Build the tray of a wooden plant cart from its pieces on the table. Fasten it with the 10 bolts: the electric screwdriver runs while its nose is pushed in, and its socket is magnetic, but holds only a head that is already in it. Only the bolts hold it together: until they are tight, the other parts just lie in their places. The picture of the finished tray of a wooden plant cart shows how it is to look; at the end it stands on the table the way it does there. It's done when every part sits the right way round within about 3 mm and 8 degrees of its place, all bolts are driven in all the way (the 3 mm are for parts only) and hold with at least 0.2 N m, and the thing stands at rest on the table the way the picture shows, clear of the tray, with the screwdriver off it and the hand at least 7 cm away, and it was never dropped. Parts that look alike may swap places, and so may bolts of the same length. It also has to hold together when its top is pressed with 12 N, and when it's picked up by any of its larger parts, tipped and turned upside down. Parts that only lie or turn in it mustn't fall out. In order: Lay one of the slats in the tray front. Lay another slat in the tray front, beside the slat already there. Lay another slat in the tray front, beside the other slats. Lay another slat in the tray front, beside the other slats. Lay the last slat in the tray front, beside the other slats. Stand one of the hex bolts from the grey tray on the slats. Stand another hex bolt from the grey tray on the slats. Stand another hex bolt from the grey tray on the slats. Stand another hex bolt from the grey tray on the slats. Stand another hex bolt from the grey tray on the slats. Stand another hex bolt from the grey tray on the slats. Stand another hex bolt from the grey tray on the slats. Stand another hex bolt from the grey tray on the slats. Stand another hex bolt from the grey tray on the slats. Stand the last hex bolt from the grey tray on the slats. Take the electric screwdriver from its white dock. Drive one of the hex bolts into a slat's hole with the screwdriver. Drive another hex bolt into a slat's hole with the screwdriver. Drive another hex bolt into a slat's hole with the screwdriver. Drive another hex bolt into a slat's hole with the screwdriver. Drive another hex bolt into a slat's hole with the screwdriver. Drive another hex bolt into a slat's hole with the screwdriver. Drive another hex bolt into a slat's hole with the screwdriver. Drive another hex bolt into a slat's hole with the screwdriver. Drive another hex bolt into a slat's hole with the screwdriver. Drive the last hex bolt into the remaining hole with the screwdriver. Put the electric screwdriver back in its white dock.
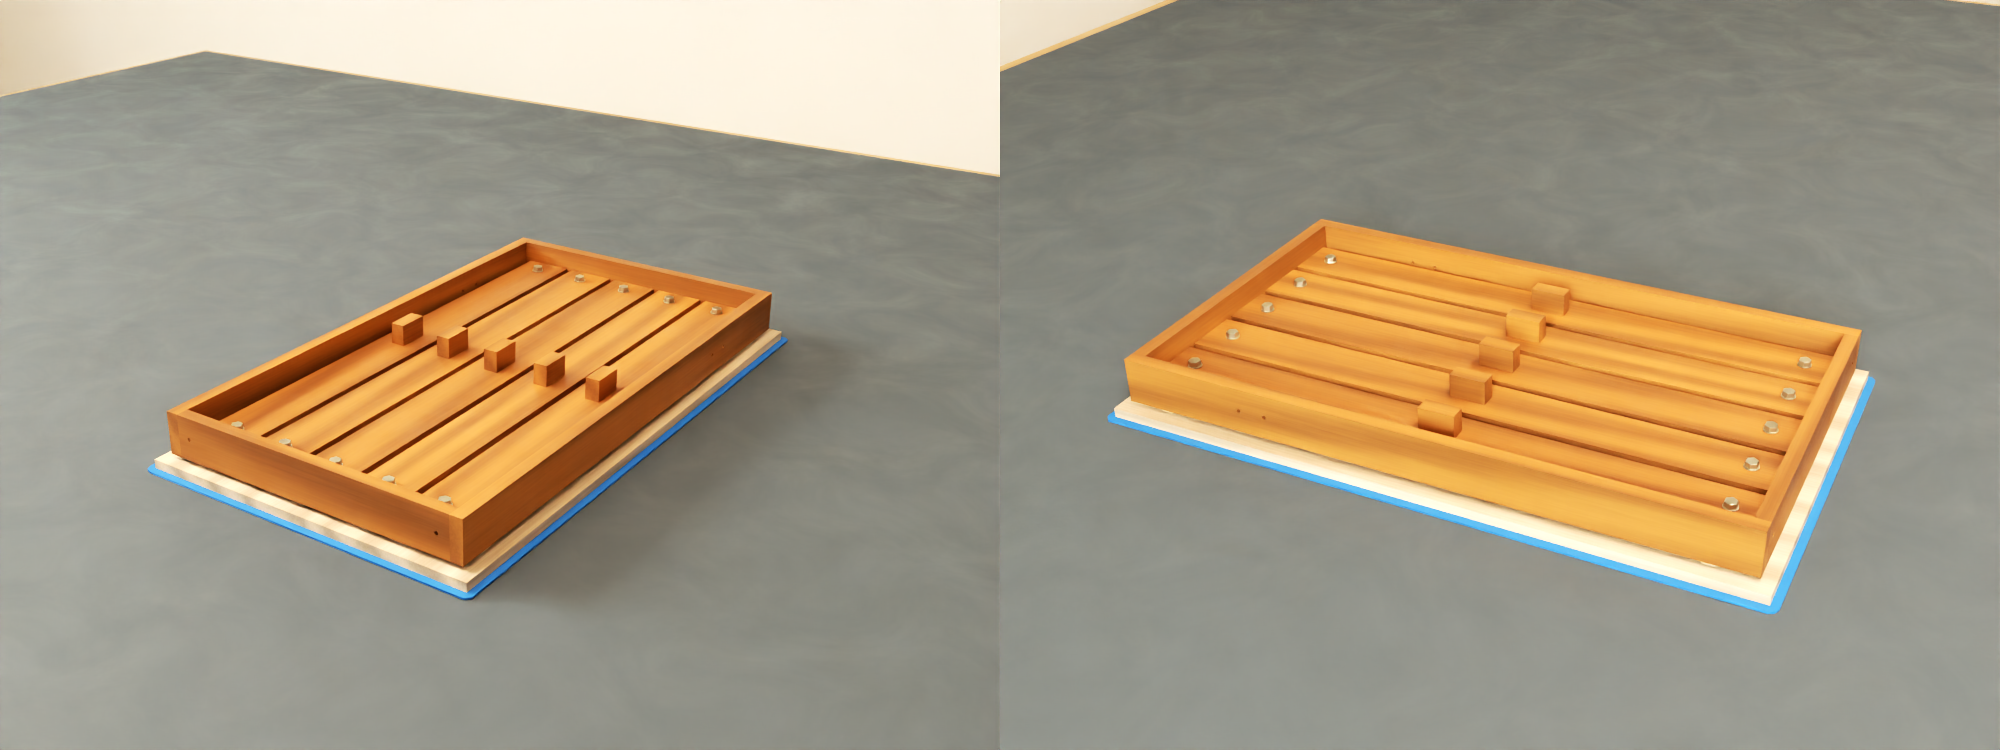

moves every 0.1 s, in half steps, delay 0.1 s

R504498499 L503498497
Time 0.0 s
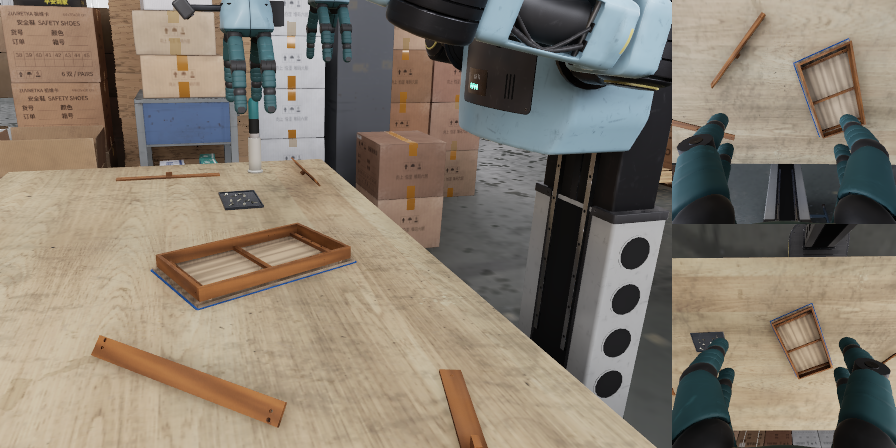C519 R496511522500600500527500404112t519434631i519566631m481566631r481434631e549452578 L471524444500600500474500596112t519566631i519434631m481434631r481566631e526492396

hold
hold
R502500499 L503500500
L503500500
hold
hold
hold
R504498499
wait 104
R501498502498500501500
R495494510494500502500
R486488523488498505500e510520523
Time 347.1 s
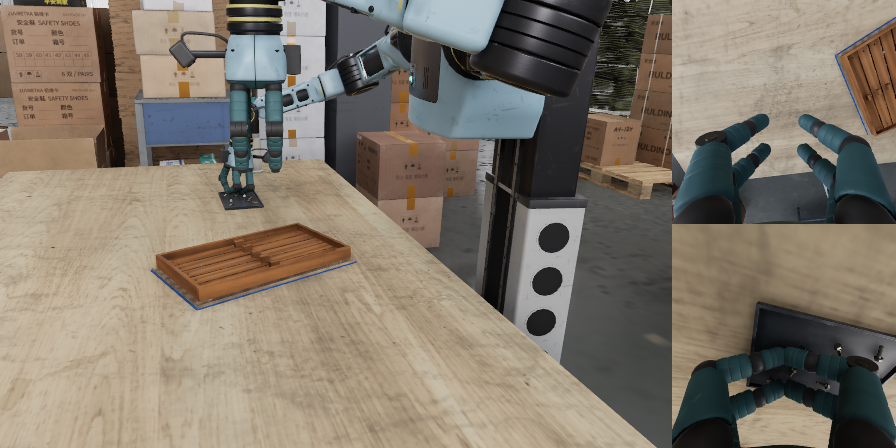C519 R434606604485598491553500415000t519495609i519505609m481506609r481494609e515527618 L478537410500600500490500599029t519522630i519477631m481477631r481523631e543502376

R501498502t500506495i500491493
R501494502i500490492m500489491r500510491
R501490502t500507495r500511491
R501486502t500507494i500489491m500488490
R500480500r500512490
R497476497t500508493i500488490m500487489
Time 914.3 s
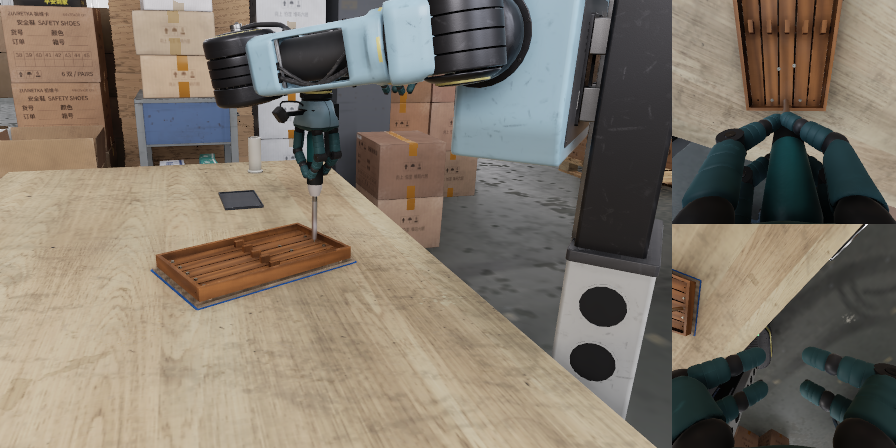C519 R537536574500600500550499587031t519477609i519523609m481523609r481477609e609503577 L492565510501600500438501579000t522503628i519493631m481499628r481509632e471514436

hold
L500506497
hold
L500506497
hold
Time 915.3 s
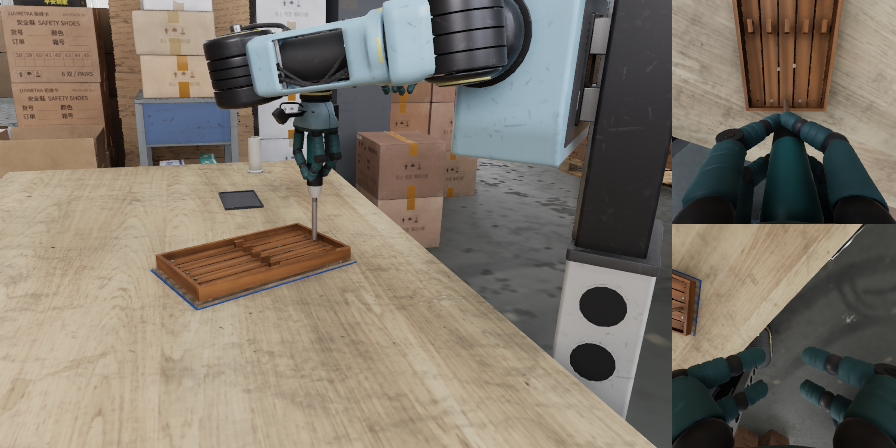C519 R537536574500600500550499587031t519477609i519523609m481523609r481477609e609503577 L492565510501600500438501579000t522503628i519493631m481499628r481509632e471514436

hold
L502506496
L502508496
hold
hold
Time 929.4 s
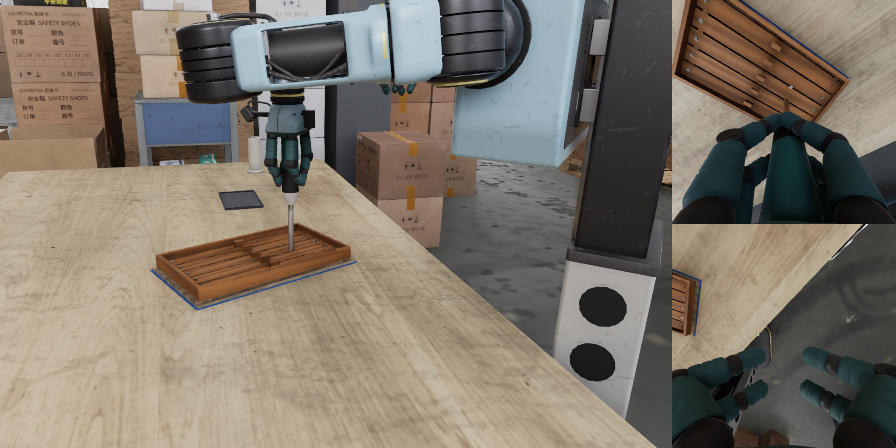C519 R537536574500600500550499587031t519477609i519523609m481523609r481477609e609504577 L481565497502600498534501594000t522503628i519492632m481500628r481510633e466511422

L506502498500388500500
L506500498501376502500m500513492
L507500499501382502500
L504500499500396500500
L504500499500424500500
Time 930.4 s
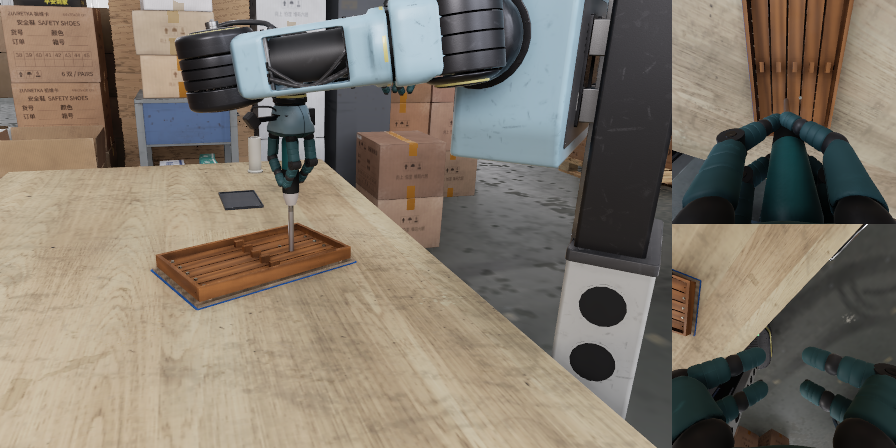C519 R537536574500600500550499587031t519477609i519523609m481523609r481477609e609504577 L481565497502600500438501578000t522503628i519492632m481500628r481510633e466513421

Li500516492
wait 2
L500498497
L500494497
L500486497
L500474497
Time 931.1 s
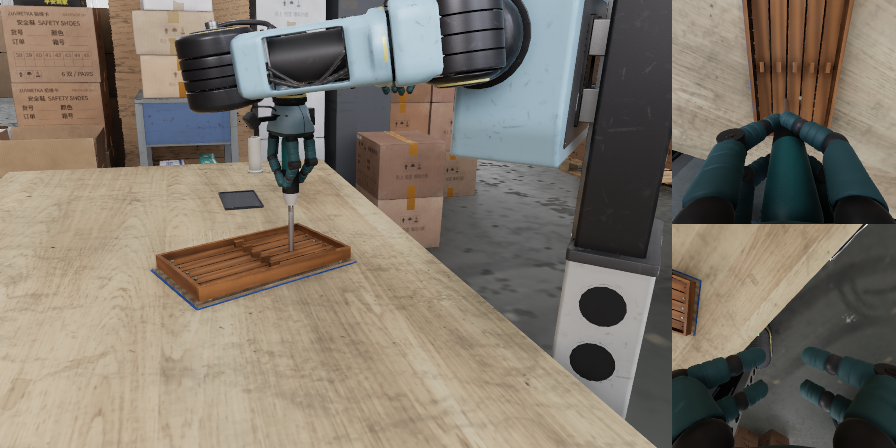C519 R537536574500600500550499587031t519477609i519523609m481523609r481477609e609504577 L481565497502600500438501578000t522503628i519492632m481500628r481510633e466513421

L506464498
L516460497
L536464498
L559470501
L582478503
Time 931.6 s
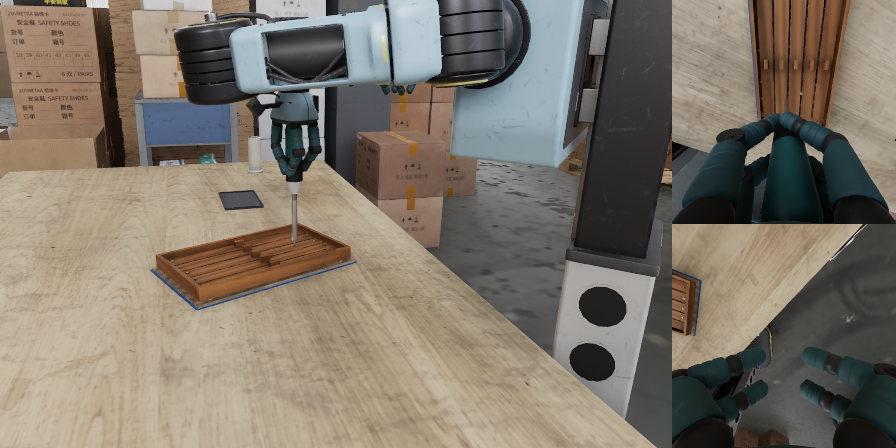C519 R537536574500600500550499587031t519477609i519523609m481523609r481477609e609504577 L484559497502600500438501578000t522503628i519492632m481500628r481510633e466511421

L596484506
L592490507
L573494505
L549496502
hold
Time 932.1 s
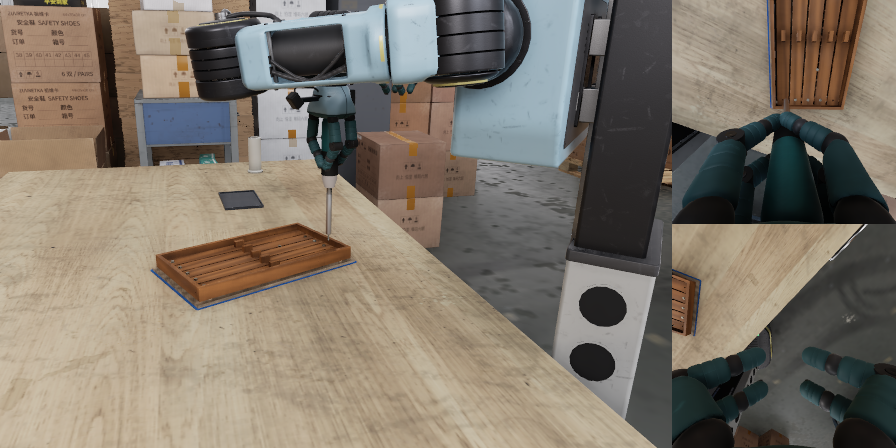C519 R537536574500600500550499587031t519477609i519523609m481523609r481477609e609504577 L499557498501600500438501578000t522503628i519492632m481500628r481510633e468510428

hold
hold
hold
hold
hold
hold
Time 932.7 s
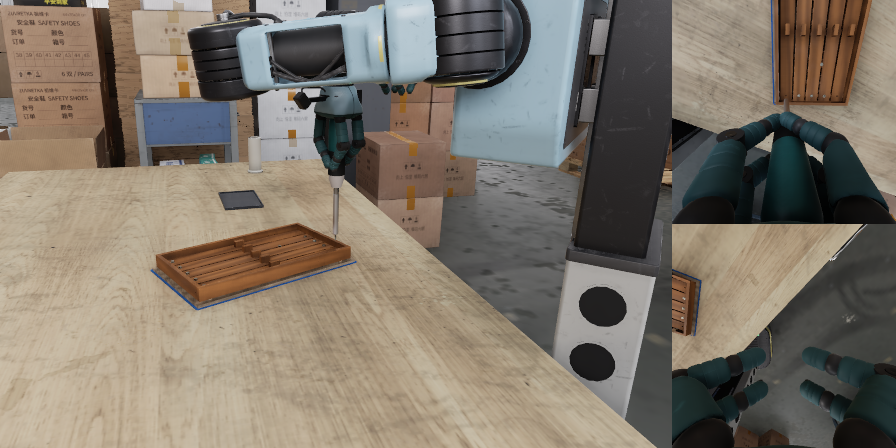C519 R537536574500600500550499587031t519477609i519523609m481523609r481477609e609504577 L502557498502600500438501578000t522503628i519492632m481500628r481510633e468511429

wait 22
Li500516493
hold
hold
hold
Li500516492r500477488
hold
hold
Lm500514491
hold
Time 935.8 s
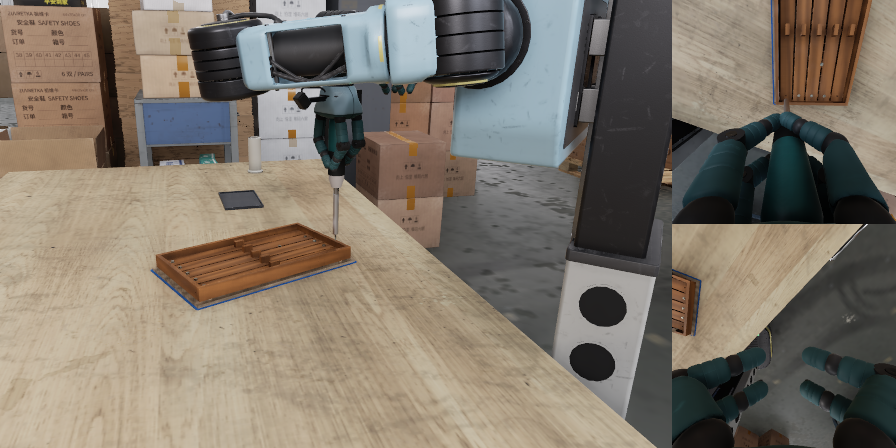C519 R537536574500600500550499587031t519477609i519523609m481523609r481477609e609504577 L502557498502600500438501578000t522503628i519492632m481500628r481510633e468511429

hold
hold
hold
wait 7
L502502496
L499508493
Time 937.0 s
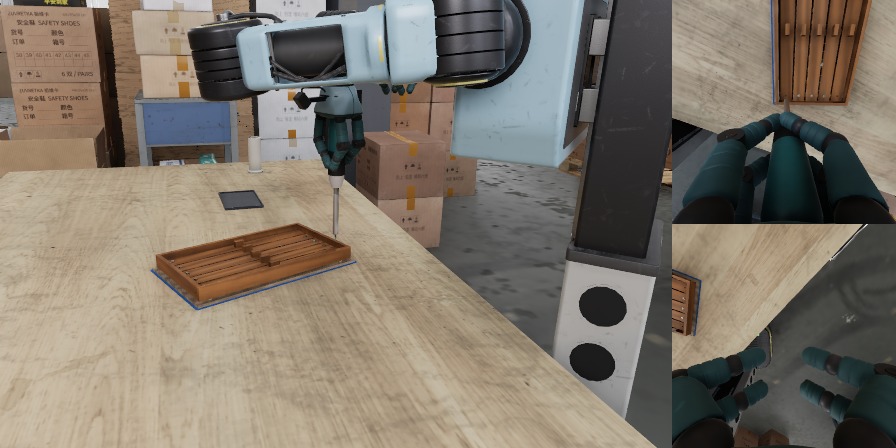C519 R537536574500600500550499587031t519477609i519523609m481523609r481477609e609504577 L502557498502600500438501578000t522503628i519492632m481500628r481510633e468511429

L498512491
L499514493
L499514496
L500514497
L500512497
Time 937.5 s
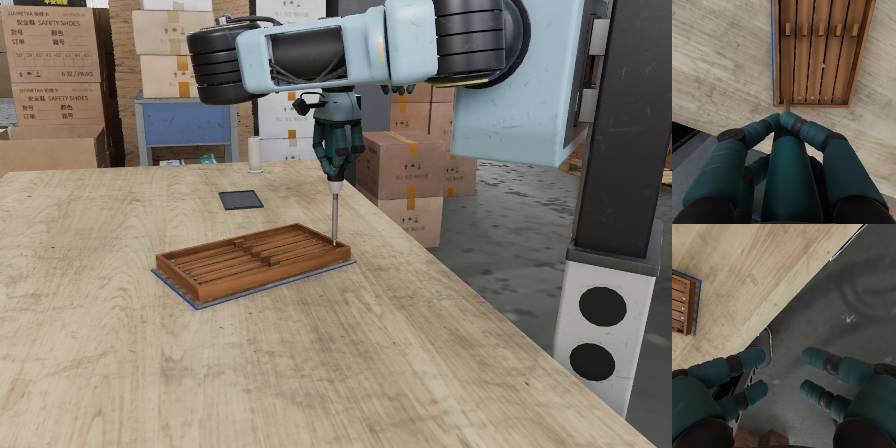C519 R537536574500600500549499587031t519477609i519523609m481523609r481477609e609504577 L502560498502600500438501578000t522503628i519492632m481500628r481510633e468512428

L500508497
L500504497
hold
hold
hold
hold
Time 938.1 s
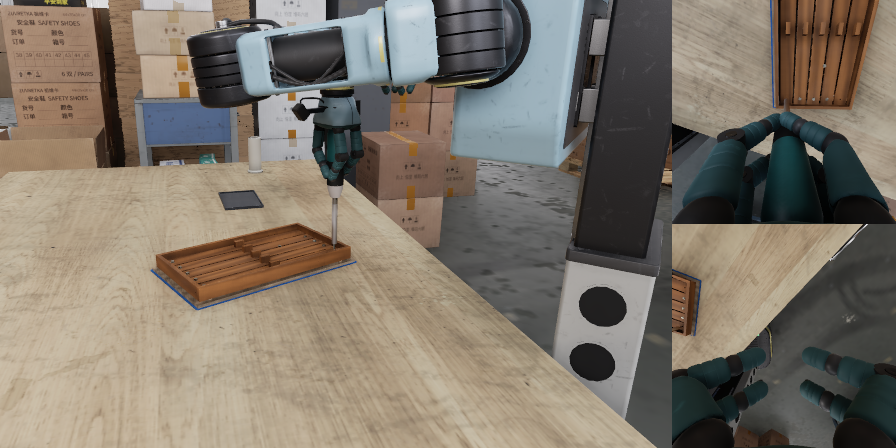C519 R537536574500600500550499587031t519477609i519523609m481523609r481477609e609504577 L502561498502600500438501578000t522503628i519492632m481500628r481510633e468513428

hold
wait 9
L500498497
L500502497
L500506497
L500510497
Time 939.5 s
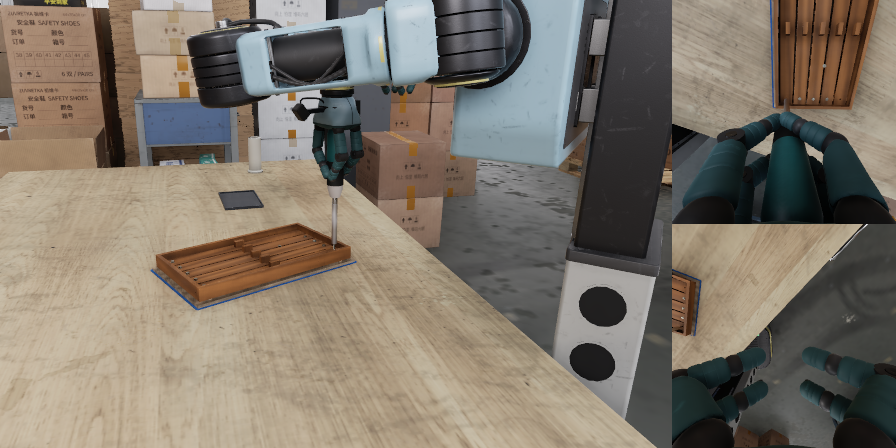C519 R537536574500600500550499587031t519477609i519523609m481523609r481477609e609504577 L502562498502600500438501578000t522503628i519492632m481500628r481510633e468513428

L502510499
hold
L503504497
L502500496
hold
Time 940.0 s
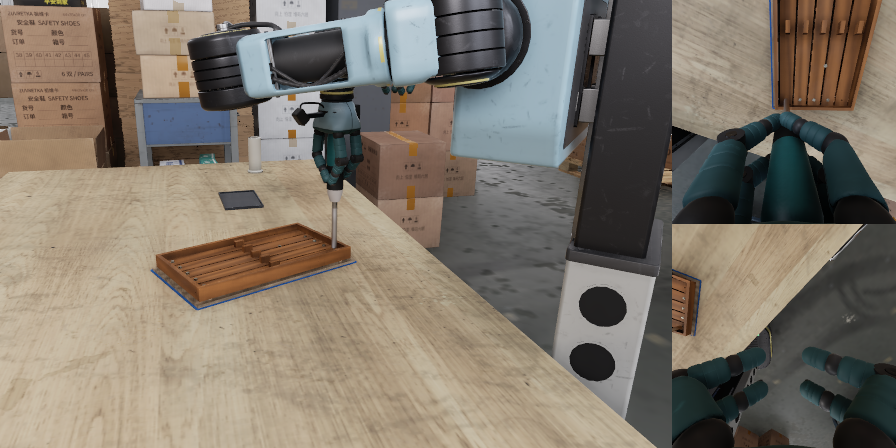C519 R537536574500600500550499587031t519477609i519523609m481523609r481477609e609504577 L502563498502600500438501578000t522503628i519492632m481500628r481510633e468514428

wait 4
L500498497
L500502497
L500506497
L502510499
L502512499
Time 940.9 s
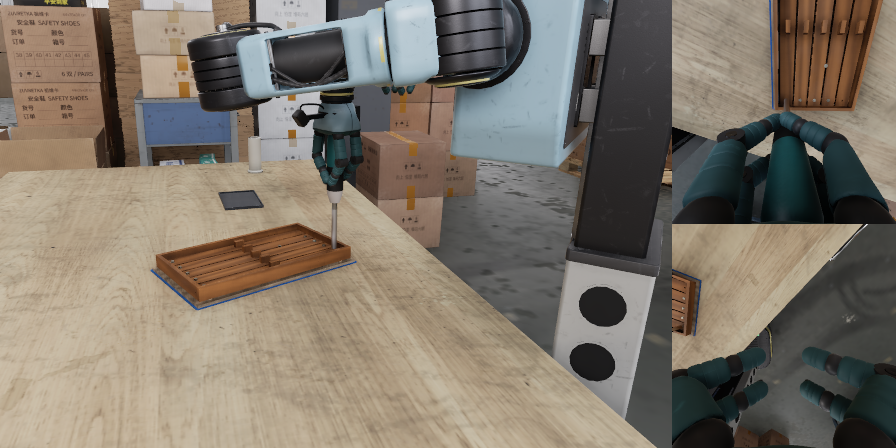C519 R537536574500600500550499587031t519477609i519523609m481523609r481477609e609504577 L502564498502600500438501578000t522503628i519492632m481500628r481510633e468514428

hold
L500506497
Lt497493497
hold
L500506497
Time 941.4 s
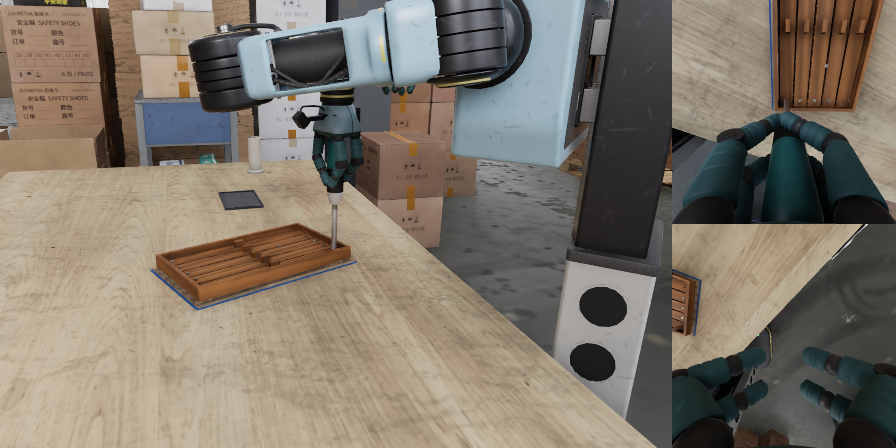C519 R537536574500600500550499587031t519477609i519523609m481523609r481477609e609504577 L502565498502600500438501578000t522503628i519492632m481500628r481510633e468514428

hold
hold
hold
L500506497
hold
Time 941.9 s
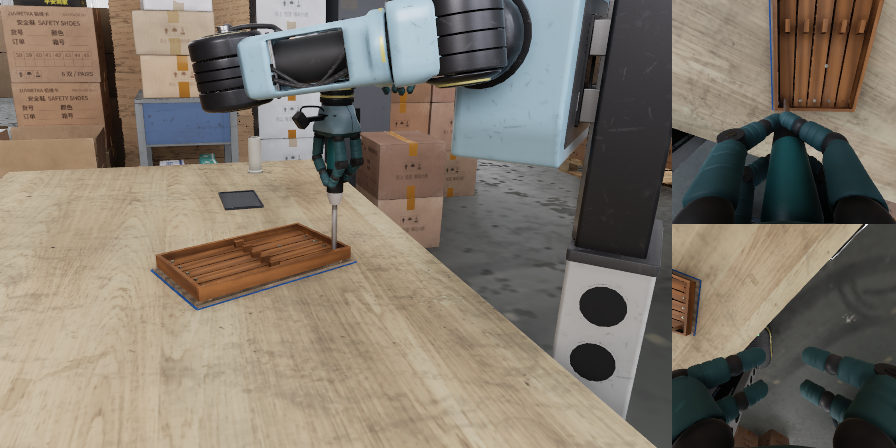C519 R537536574500600500550499587031t519477609i519523609m481523609r481477609e609504577 L502565498502600500438501578000t522503628i519492632m481500628r481510633e468514428

hold
L502506496
hold
hold
L500508497
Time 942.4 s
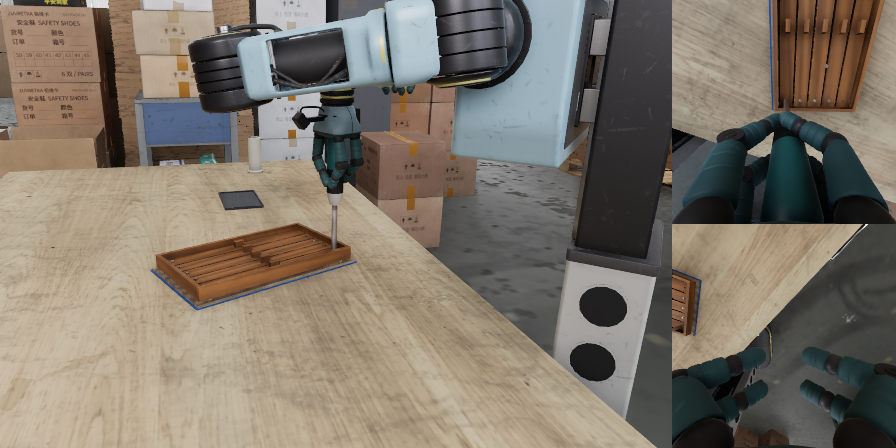C519 R537536574500600500550499587031t519477609i519523609m481523609r481477609e609504577 L502565498502600500438501578000t522503629i519492632m481500628r481510633e468514428

hold
L500506497
hold
hold
L500506497
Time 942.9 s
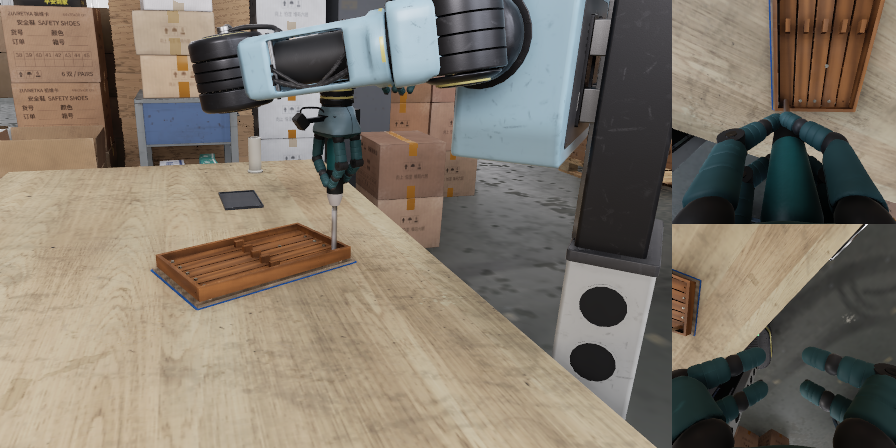C519 R537536574500600500550499587031t519477609i519523609m481523609r481477609e609504577 L502565498502600500438501578000t522503629i519492632m481500628r481510633e468514428

hold
hold
hold
L503506497
Lm500513492
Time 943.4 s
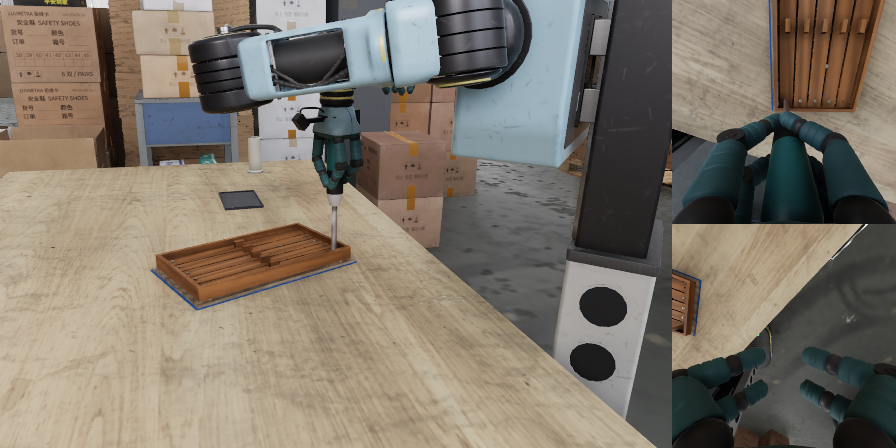C519 R537536574500600500550499587031t519477609i519523609m481523609r481477609e609504577 L502566498502600500438501578000t522503629i519492632m481500628r481510633e468514428

hold
L500506497
L500506497
hold
hold
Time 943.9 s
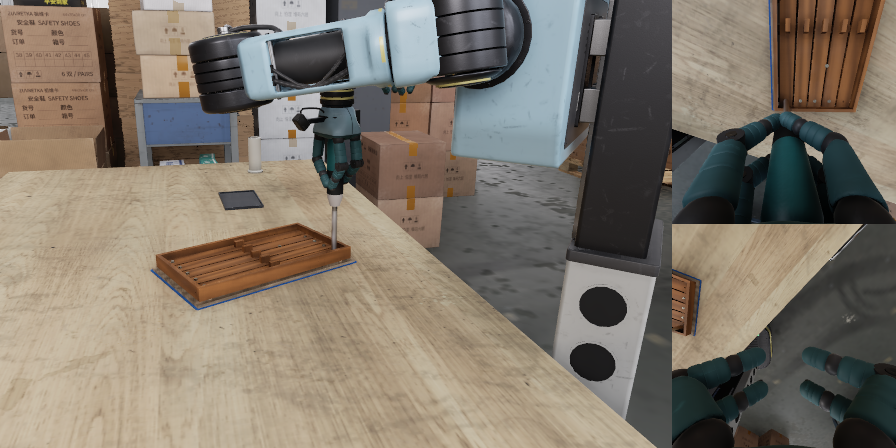C519 R537536574500600500549499587031t519477609i519523609m481523609r481477609e609504577 L502566498501600500438501578000t522503629i519492632m481500628r481510633e468515428

L500508497
hold
hold
hold
hold
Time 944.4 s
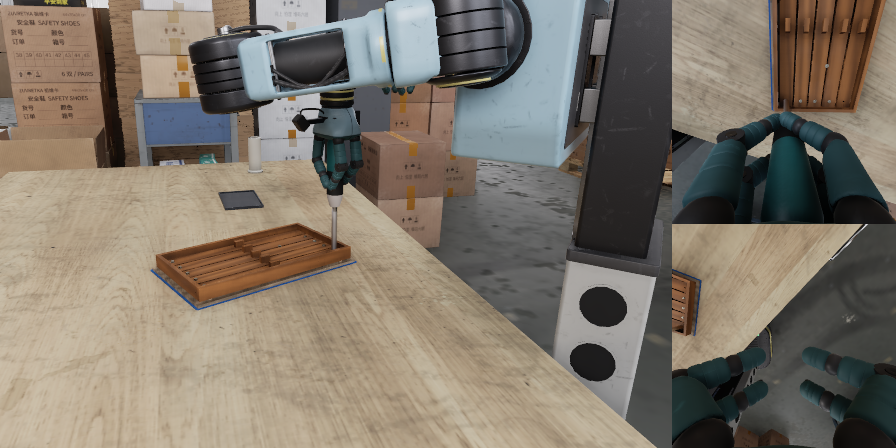C519 R537536574500600500550499587031t519477609i519523609m481523609r481477609e609504577 L502566498502600500438501578000t522503628i519492632m481500628r481510633e468515428

hold
hold
hold
hold
Li500520489
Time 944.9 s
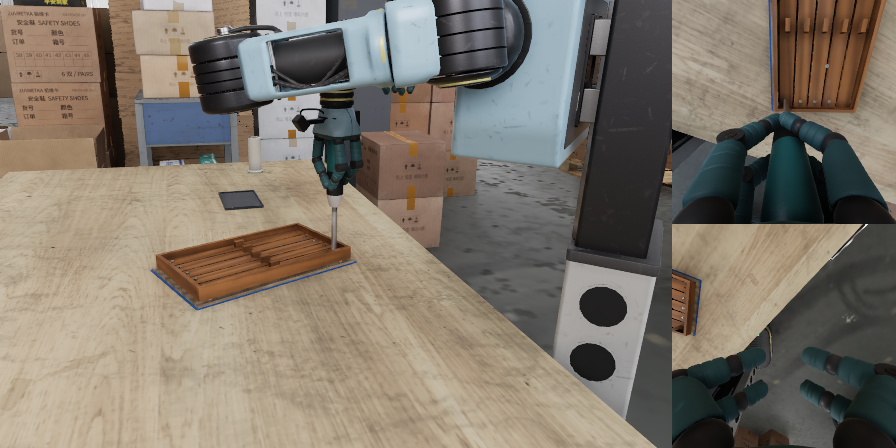C519 R537536574500600500549499587031t519477609i519523609m481523609r481477609e609504577 L502566498502600500437501578000t522501628i519491632m481502627r481511633e468515428

L502506496i500522489m500509496
Lm500510495
hold
hold
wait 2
Le503514500
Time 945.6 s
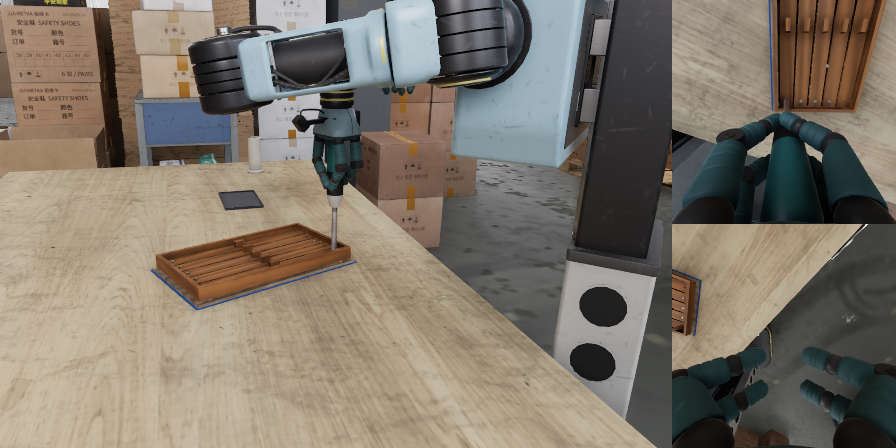C519 R537536574500600500550499587031t519477609i519523609m481523609r481477609e609504577 L502566498502600500438501578000t522502628i519492632m481501628r481510633e468515428

hold
L502504499
L500500497
L500494497
L500488497
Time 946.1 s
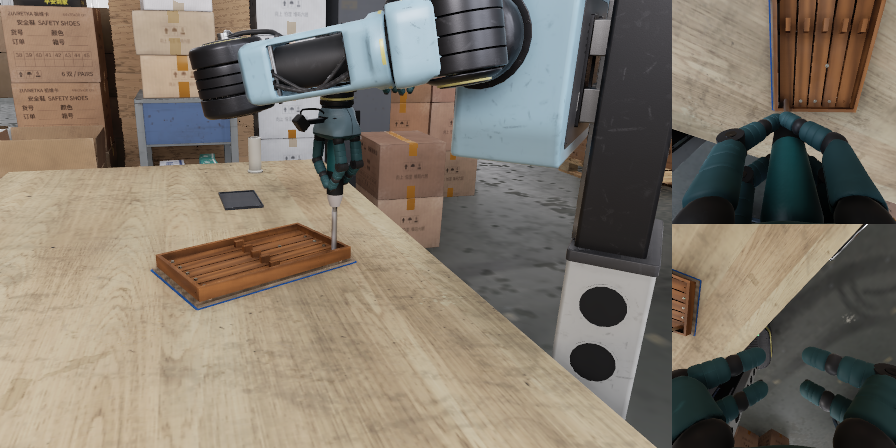C519 R537536574500600500549499587031t519477609i519523609m481523609r481477609e609504577 L502566498502600500438501578000t522502628i519492632m481501628r481510633e469516428

L500486497
L500484497
L500480497m500511494
hold
hold
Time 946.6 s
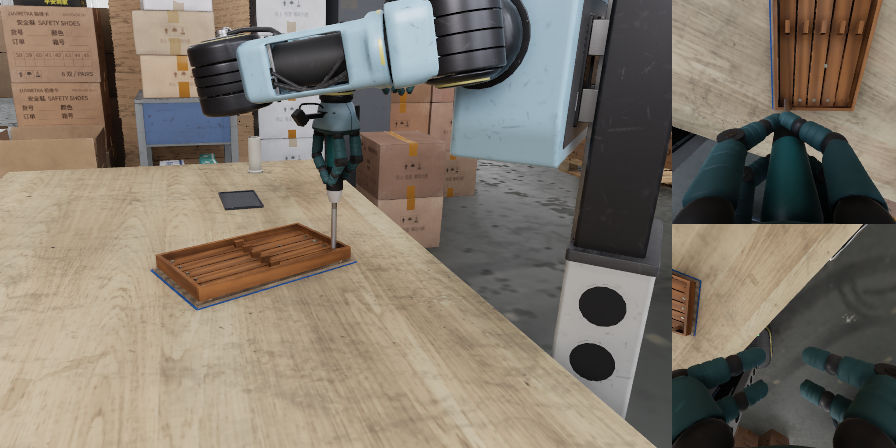C519 R537536574500600500549499587031t519477609i519523609m481523609r481477609e609504577 L502563498502600500438501578000t522502629i519492632m481501628r481510633e468515428

hold
hold
hold
hold
hold
hold
hold
hold
Li500520490
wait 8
L503492497
L500484497
L492472499
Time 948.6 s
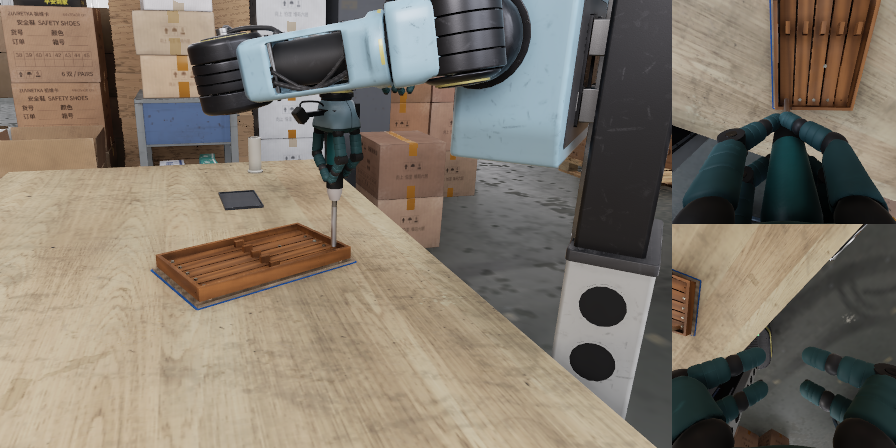C519 R537536574500600500550499587031t519477609i519523609m481523609r481477609e609504577 L502563498502600500438501578000t522502629i519492632m481501628r481510633e468515428

L474464501
L449466505
L423476509
L403486513
L396494514
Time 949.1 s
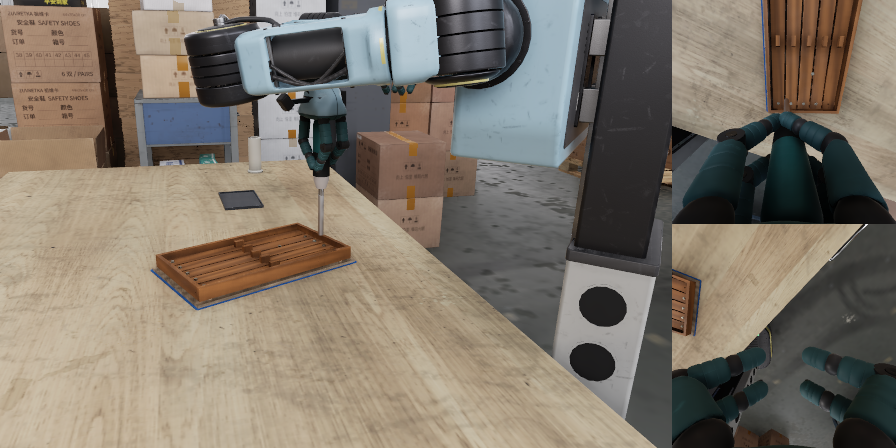C519 R537536574500600500550499587031t519477609i519523609m481523609r481477609e609504577 L493557499502600500438501578000t522502629i519492632m481501628r481510633e468512427

L403496513
L423496512
L447496506
L471496504
hold
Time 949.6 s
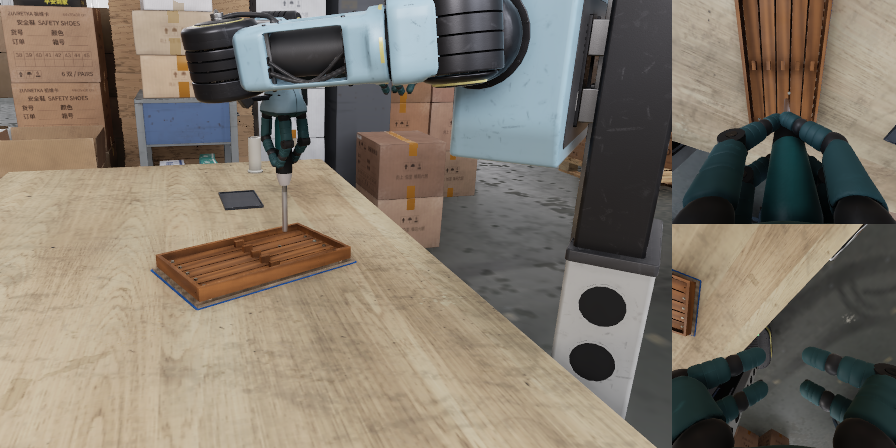C519 R537536574500600500550499587031t519477609i519523609m481523609r481477609e609504577 L477557502502600500438502578000t522503629i519492632m481501628r481510633e467510426

hold
hold
hold
hold
Li500519490
hold
hold
hold
hold
Lm500512494
hold
hold
Li500520489m500511494
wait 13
L498502494502500499500
L493510492
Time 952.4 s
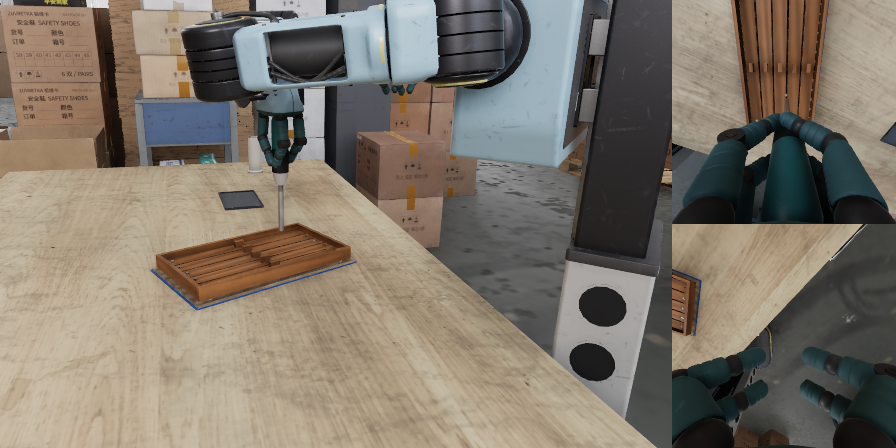C519 R537536574500600500550499587031t519477609i519523609m481523609r481477609e609504577 L476557503502600500438501578000t522503629i519492632m481501628r481510633e467510426

L493518492
L495522494
L499524496
L502522496
L503518497
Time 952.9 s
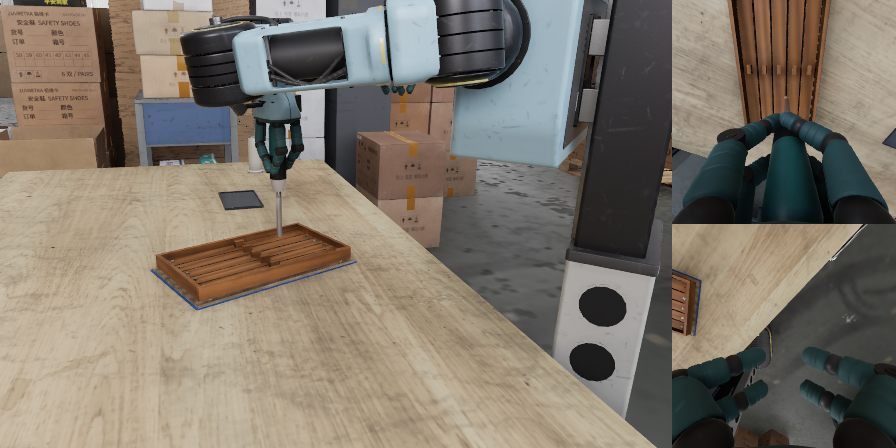C519 R537536574500600500549499587031t519477609i519523609m481523609r481477609e609504577 L475561502503600501438501578000t522503629i519492632m481501628r481510633e467512425

L502512496
hold
hold
hold
hold
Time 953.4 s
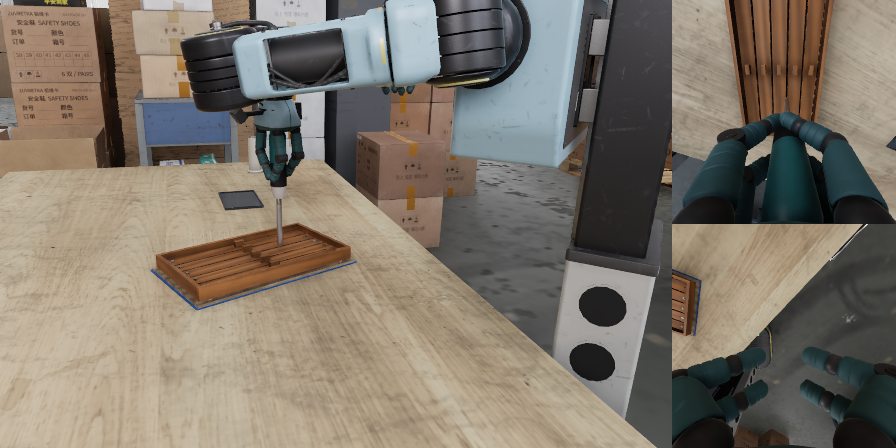C519 R537536574500600500550499587031t519477609i519523609m481523609r481477609e609504577 L475564502503600501438501578000t522503629i519492632m481501628r481510633e467513425

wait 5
L502500499
L502504499499500498500
L502506499
L503506497
L502504496
hold
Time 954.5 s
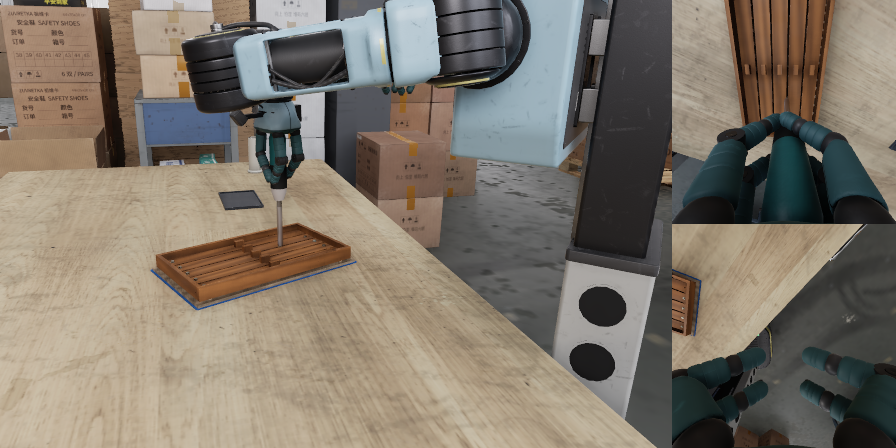C519 R537536574500600500550499587031t519477609i519523609m481523609r481477609e609504577 L475565502503600500438502578000t522503629i519492632m481501628r481510633e467514425

L500502497
hold
hold
hold
hold
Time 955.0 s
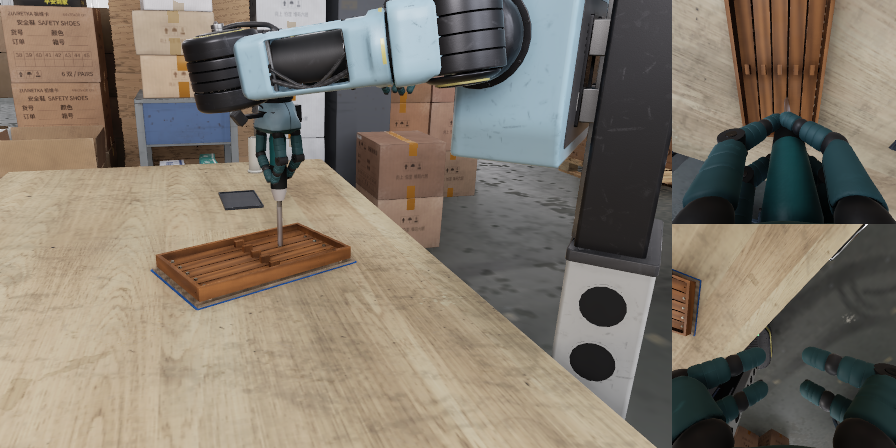C519 R537536574500600500550499587031t519477609i519523609m481523609r481477609e609504577 L475565502503600500438502578000t522503629i519492632m481501628r481510633e467514425

hold
L500502497500502500500
L500502497500518500500
L497502497500538500500
L497502497500564500500
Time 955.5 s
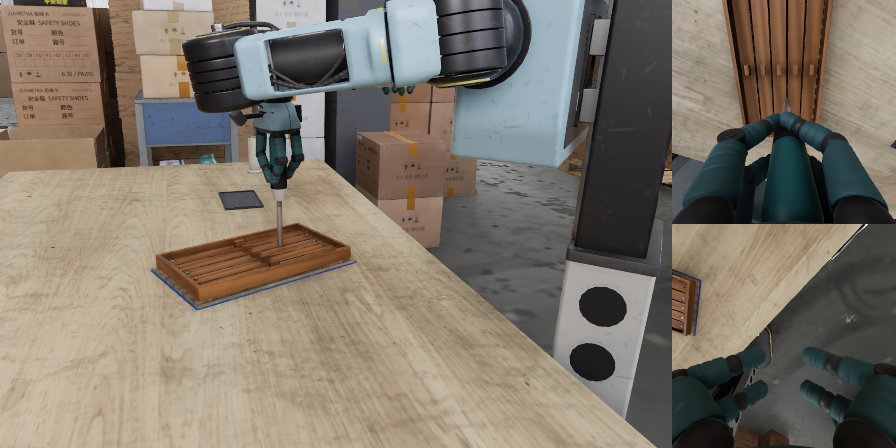C519 R537536574500600500550499587031t519477609i519523609m481523609r481477609e609504577 L475565502503600500441502581000t522503629i519492632m481501628r481510633e467514425

L497502497500586500500
L497502497500602500500
L497502497502610499500
L496502495502608499500
L497500497502600499500
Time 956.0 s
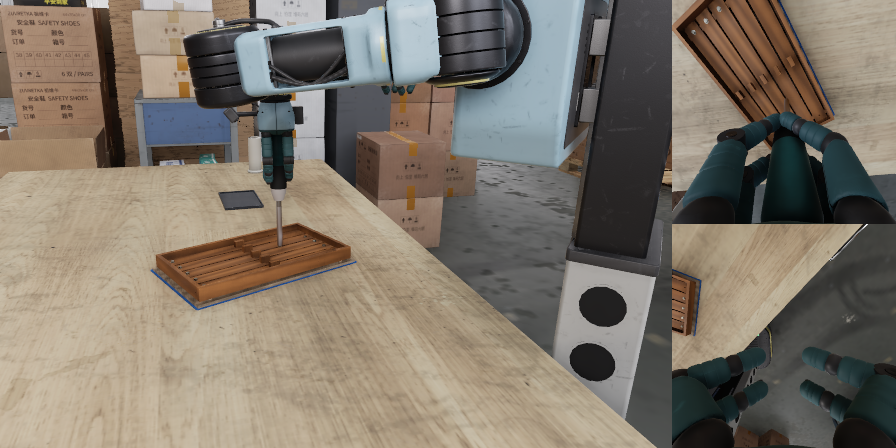C519 R537536574500600500549499587031t519477609i519523609m481523609r481477609e609504577 L475565502503600498496502600000t522503629i519492632m481501628r481510633e468513426

L497500497500578500500
L497500497501554502500
L500502497501512502500
L502502496501474502500
L503502497500432500500
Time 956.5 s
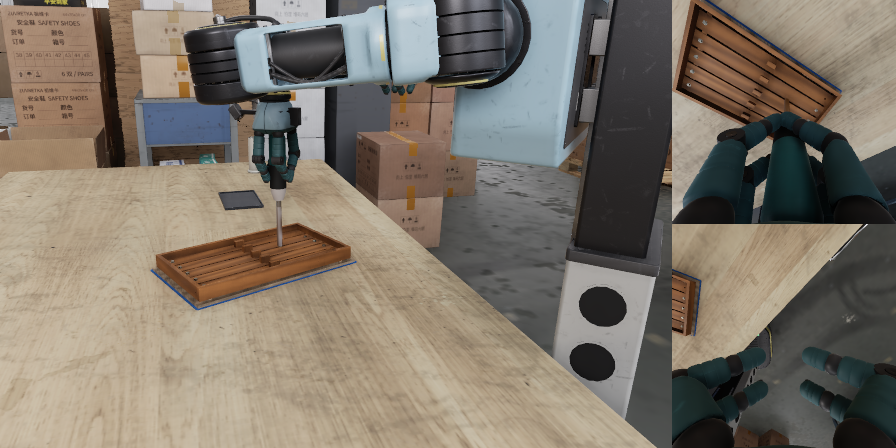C519 R537536574500600500549499587031t519477609i519523609m481523609r481477609e609504577 L474565502502600498535501594000t522503629i519492632m481501628r481510633e467512426

L503502497500402500500
L505502496500382500500
L506500498500376500500
L506500498500384500500
L504500499500402500500
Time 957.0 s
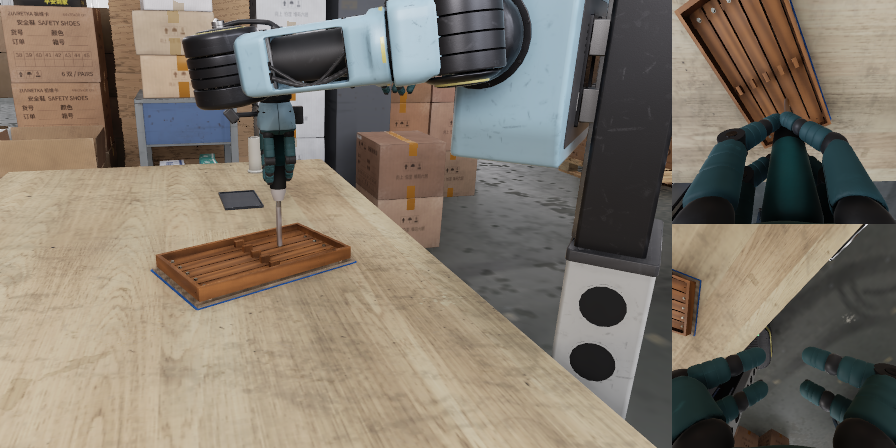C519 R537536574500600500550499587031t519477609i519523609m481523609r481477609e609504577 L475565502503600499470502595000t522503629i519492632m481501628r481510633e467513425

L503502497500434500500
hold
Lm500510495
hold
hold
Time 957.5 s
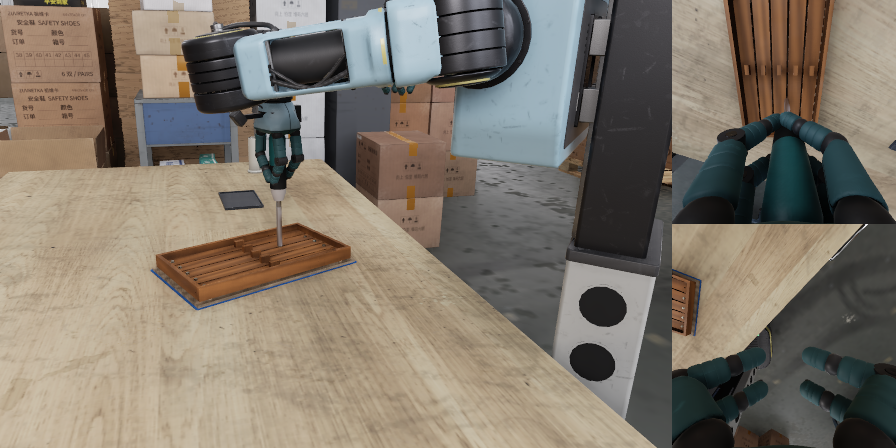C519 R537536574500600500550499587031t519477609i519523609m481523609r481477609e609504577 L475565502503600500438502578000t522503629i519492632m481501628r481510633e467514425

hold
L500500497
hold
L500500497500504500500
L500500497500520500500
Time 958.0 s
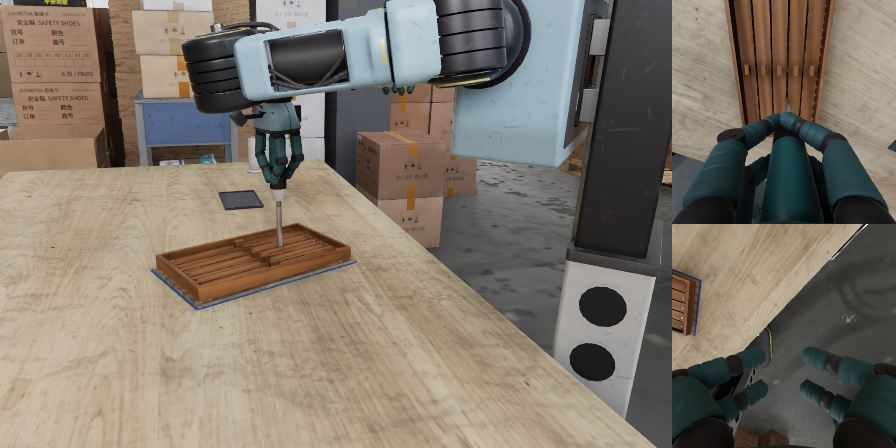C519 R537536574500600500550499587031t519477609i519523609m481523609r481477609e609504577 L475565502503600500437502578000t522503629i519492632m481501628r481510633e467514425

L500500497500540500500
L500500497500566500500
L497500497500588500500
L497500497500604500500
L495500497500610500500
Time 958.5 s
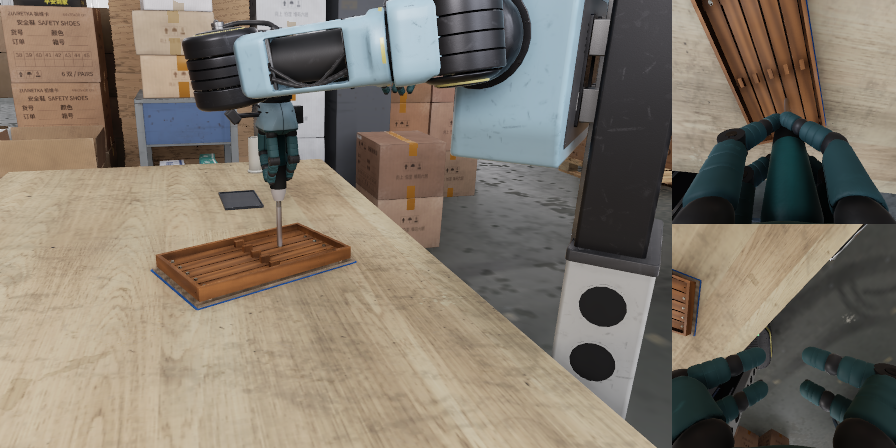C519 R537536574500600500549499587031t519477609i519523609m481523609r481477609e609504577 L475565502503600499469502595000t522503629i519492632m481501628r481510633e467513425

L496500498500606500500
L496498498502596499500m500511494
L499498498502576499500
L500498497501548502500
L500498497501508502500
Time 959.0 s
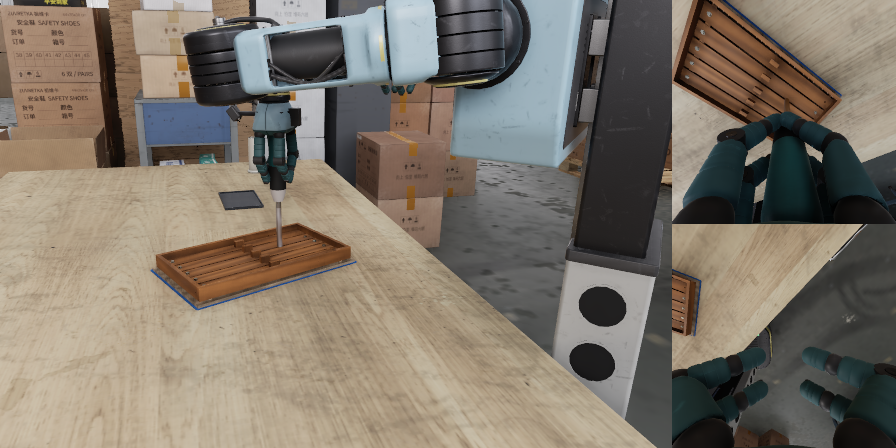C519 R537536574500600500550499587031t519477609i519523609m481523609r481477609e609504577 L474565502503600497532502595000t522503629i519492632m481501628r481510633e468512426

L502498496501466502500
L503496497500426500500
L503496497500398500500
L504496499500382500500
L506496500501378502500
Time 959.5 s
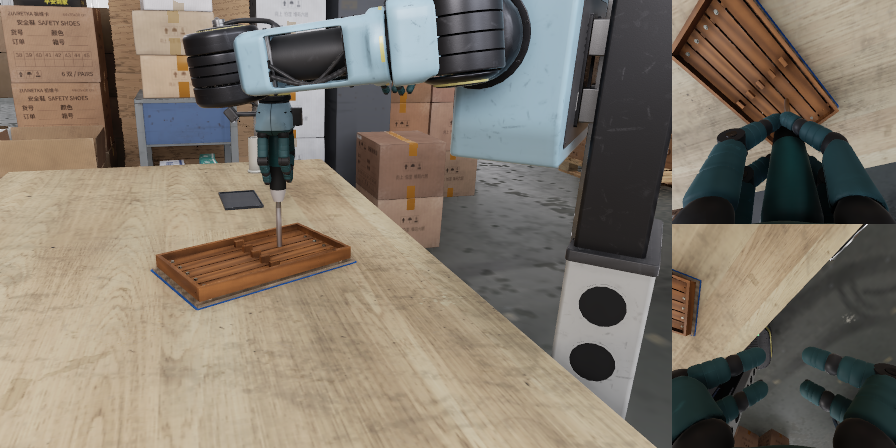C519 R537536574500600500550499587031t519477609i519523609m481523609r481477609e609504577 L474565502503600498500502600000t522503629i519492632m481501628r481510633e467512426

L506496500501390502500
L506498500500408500500
L504498499500440500500
hold
hold
